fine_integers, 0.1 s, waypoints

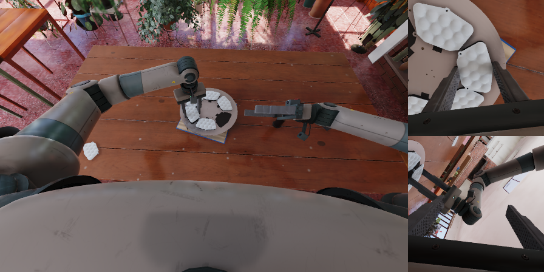R 432 -159 270, 0 100 1, -50 0 87, 120. L 547 84 82, 0 2 -100, -42 91 2, 64. Base. Camera 117 1 705, 43 2 -90, 5 -100 0
43176,-15873,27011,-5105,19202,19311,11982,54656,8394,8173,-6692,30661,294,6365,0,0,0

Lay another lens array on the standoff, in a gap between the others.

43171,-15829,27019,-5124,19206,19287,11982,54675,8368,7468,-6618,30747,297,5370,-59,52,5
